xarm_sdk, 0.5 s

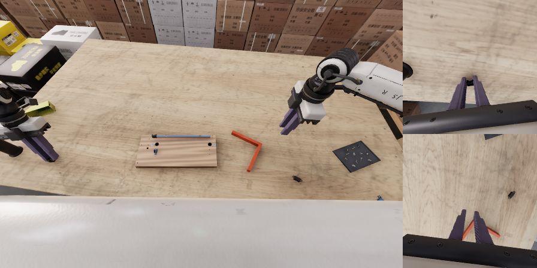R 461 -300 108, 0 1 -100, -100 9 0, 22. L 375 596 17, -33 -6 -94, 18 -98 0, 19. Base. Camera 138 1 593, 52 1 -86, 1 -100 0
right.set_servo_cartesian([460.9, -299.9, 107.7, -179.9, 0.4, -95.2])
right.set_gripper_position(145)
left.set_servo_cartesian([375.0, 595.6, 17.1, 179.8, 19.8, 10.3])
left.set_gripper_position(123)
base.move(0.0, 0.0, 0.0)

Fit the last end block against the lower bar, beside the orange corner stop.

left.set_servo_cartesian([374.9, 595.3, 31.9, 179.8, 19.3, 6.8])
left.set_gripper_position(111)
base.move(0.0, 0.1, 0.0)
